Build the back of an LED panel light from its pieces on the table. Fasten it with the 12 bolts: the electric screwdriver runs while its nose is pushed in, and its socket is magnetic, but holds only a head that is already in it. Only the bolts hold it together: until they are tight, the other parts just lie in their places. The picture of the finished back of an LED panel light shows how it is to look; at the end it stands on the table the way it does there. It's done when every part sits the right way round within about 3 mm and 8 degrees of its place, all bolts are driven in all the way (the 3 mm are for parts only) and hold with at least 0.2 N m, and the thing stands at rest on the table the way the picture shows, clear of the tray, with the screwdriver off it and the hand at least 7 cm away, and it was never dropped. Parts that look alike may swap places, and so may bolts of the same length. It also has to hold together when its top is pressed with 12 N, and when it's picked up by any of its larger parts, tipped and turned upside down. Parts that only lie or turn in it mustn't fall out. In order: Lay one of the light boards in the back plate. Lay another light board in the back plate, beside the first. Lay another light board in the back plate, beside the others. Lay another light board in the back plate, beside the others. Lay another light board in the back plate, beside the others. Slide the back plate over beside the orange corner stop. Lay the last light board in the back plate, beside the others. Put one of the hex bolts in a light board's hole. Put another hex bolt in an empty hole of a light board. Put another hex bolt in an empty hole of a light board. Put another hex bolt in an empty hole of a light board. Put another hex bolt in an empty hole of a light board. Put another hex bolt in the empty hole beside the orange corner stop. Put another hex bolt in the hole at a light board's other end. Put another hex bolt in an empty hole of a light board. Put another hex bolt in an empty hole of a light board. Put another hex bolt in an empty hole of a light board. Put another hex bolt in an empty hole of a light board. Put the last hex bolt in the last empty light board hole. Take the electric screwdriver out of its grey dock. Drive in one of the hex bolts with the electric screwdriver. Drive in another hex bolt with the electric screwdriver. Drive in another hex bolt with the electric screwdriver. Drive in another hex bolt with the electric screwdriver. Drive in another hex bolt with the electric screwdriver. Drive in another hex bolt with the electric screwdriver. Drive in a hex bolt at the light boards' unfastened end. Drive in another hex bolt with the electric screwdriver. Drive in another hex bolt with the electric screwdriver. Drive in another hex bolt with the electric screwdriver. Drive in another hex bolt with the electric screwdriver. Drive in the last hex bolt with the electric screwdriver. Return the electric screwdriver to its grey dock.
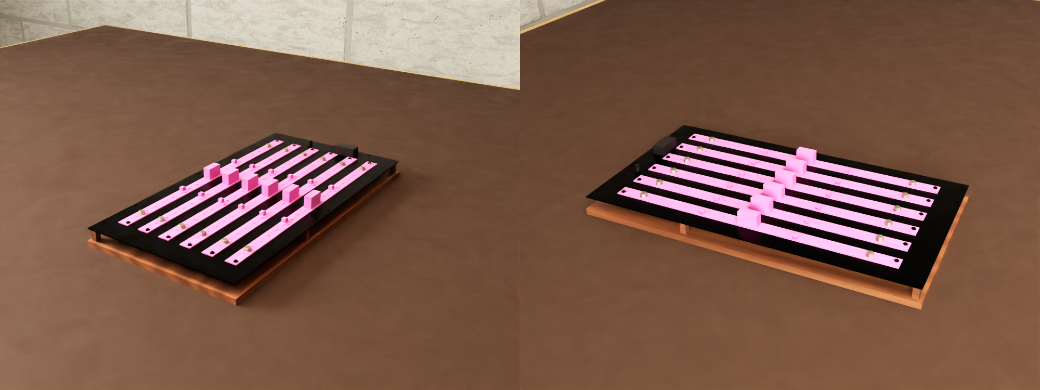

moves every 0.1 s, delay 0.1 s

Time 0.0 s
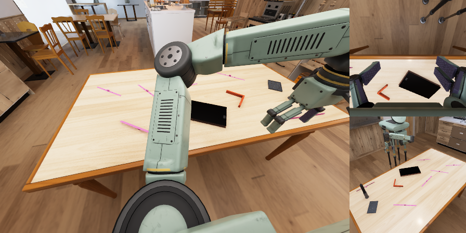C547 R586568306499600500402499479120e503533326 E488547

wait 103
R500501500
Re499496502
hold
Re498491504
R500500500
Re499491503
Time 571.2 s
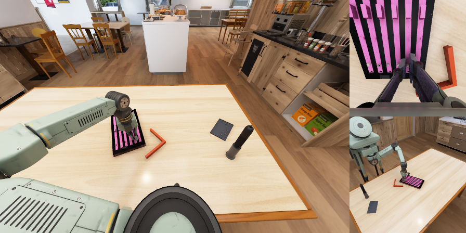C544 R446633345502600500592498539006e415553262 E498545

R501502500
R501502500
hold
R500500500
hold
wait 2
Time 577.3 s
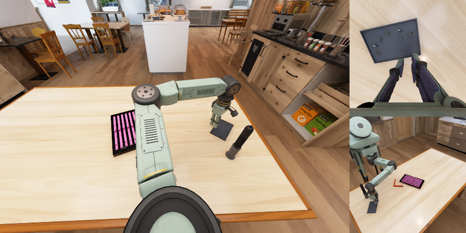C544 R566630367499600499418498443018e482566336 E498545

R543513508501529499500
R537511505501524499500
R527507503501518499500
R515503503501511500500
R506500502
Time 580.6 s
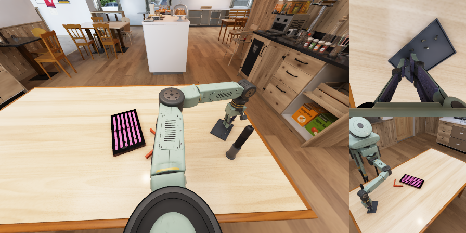C544 R583636369500600500402500478010e498571338 E498545

R500504500
R500504500
R500503500
R500503500
R500502500500500500497
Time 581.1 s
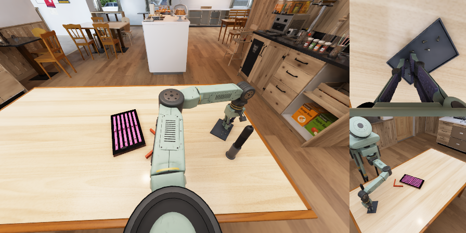C544 R583638369500600500402500478010e498572339 E498545

hold
hold
R500500500500500500497
hold
hold
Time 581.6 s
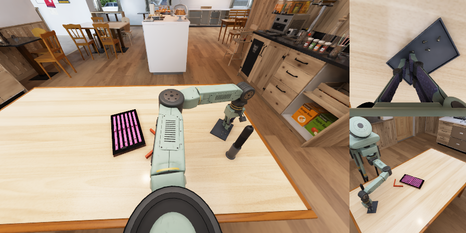C544 R583638369500600500402500478006e498572339 E498545

hold
hold
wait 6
R500499500
R500497500
R498494500500498500500
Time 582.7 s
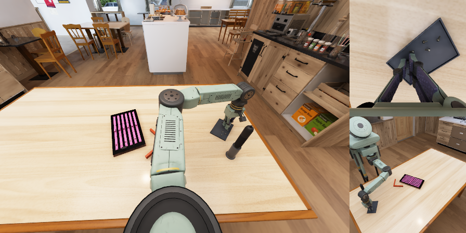C544 R583637369500600500402500478006e498572338 E498545

R493491498500494500500
R485489496500487500500
R474488493500479500500
R465489490500472500500
R460491489500467500500
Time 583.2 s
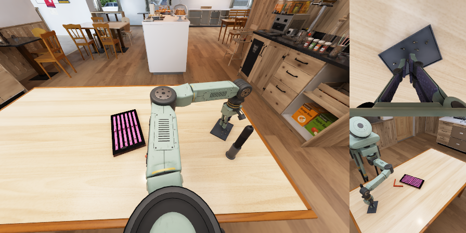C544 R572632366500600500413500450006e487567337 E498545

R458492488499465500500
R458491487499464500500
R459491486499465500500
R457490486499464500500
R456490486499464501500e461490480
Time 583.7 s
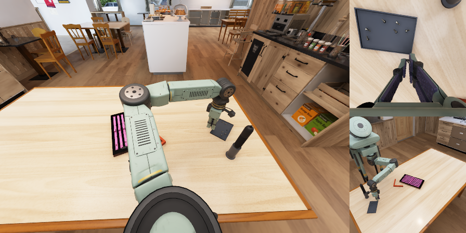C544 R550627359501600500463501407006e464561329 E498545

R458492487499465501500
R460494488499465500500
R459494487499464500500
R459493486499465500500
R459494486499464501500
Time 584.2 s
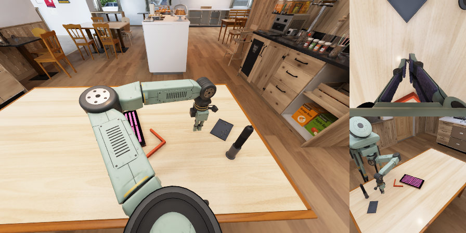C544 R527623352501600500528500404006e445556315 E498545

R461496486499464501500
R461496486500465501500
R459497484500464500500
R459498484500464500500
R460500485499465500500
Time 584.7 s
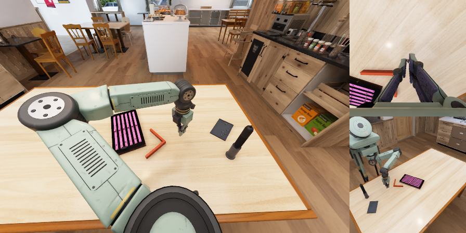C544 R508622344500600501577500437006e433550300 E498545

R461499487499465500500e477508465
R462498488499465500500e478513466
R462501488499464500500
R463503488500465501500
R462504488500465501500
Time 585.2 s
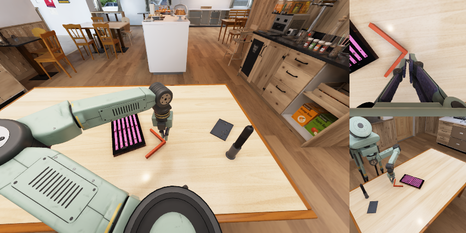C544 R487622338501600500600499498006e421551280 E498545

R461503489499465500500
R460503489499465500500
R460503488500465501500
R461504489500465501500e494505466
R462504490500465500500e492518469
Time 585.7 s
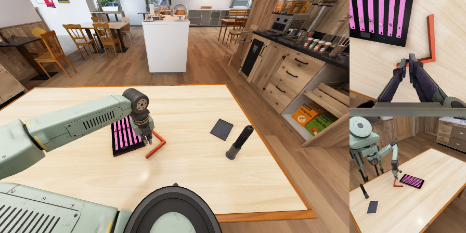C544 R464624331500600501576500565006e416549255 E498545

R460505490500464500500
R460505490500465501500
R460505491499465501500
R460507492499465500500e501501478
R459509490500465500500
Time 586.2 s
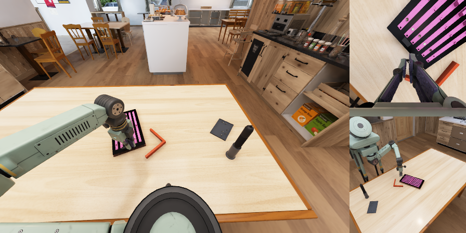C544 R442626326500600500519500598006e415552241 E498545

R462510490500467501500
R469510491500473501500
R477511493500481501500
R487509496500490500500
R495506499500496500500
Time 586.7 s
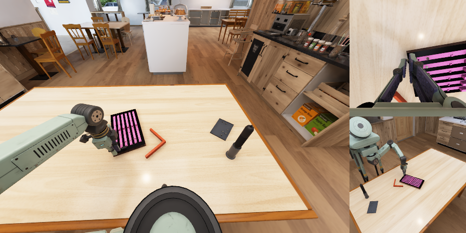C544 R427631322500600500476500597006e416553234 E498545

hold
hold
hold
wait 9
R500501500
R501501499
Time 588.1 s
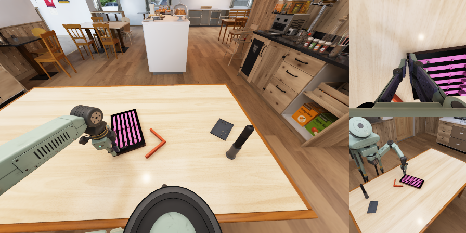C544 R427632322499600500475500597006e416553234 E498545

R501502499
R500502499
R500502499
R500502499
R499502500
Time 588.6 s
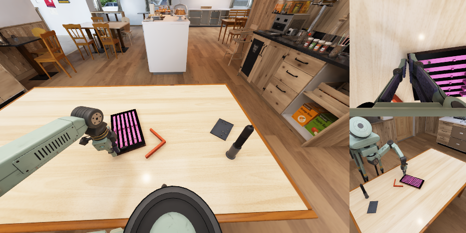C544 R427633321499600500475500597006e416553234 E498545

hold
hold
R500501500
hold
R500500500
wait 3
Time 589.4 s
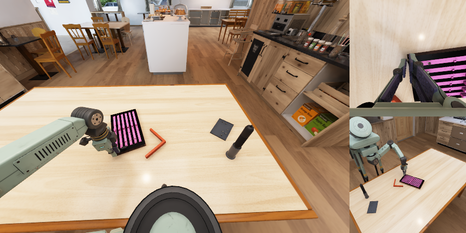C544 R427634321499600500475500597006e416553234 E498545

hold
hold
hold
hold
hold
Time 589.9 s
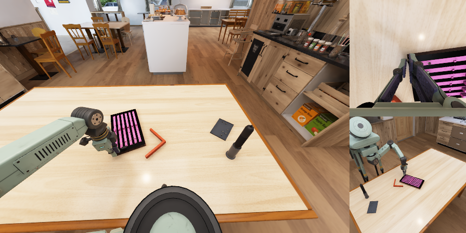C544 R427634321499600500475500597006e416553234 E498545

R500500500500500500504
hold
hold
hold
hold
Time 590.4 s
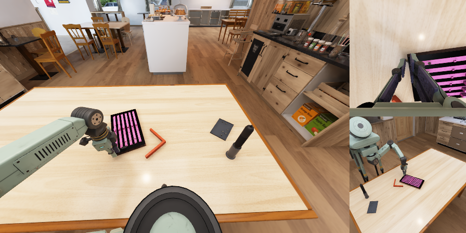C544 R427634321499600500475500597010e416553234 E498545

R500498500
R500495500500504500505
R499494501500513500500
R499494502500524500500
R499497502500536500500
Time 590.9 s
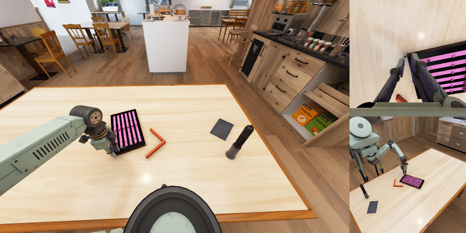C544 R427631322499600500494500600015e416553234 E498545

R498499502500544500500
R499499502500548500500
R500499502500550500500
R500500502500551500500
R500500502500550500500
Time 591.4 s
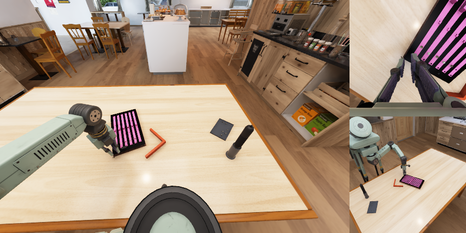C544 R427631322500600500573500568015e414558234 E498545

R500500501500550500500
R501500500500550500500
R501500500500550500500e498512499
R501500500500550500500
R501500499500549500500
